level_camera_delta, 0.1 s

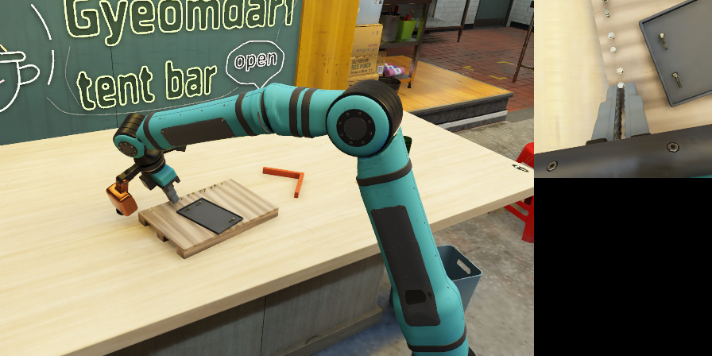R -206 677 1128, 31 90 30, 69 1 -72, 6. Base. Camera 725, 3 47 88, 100 -7 0

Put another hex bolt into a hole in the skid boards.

R500502499500500500494 B500500500
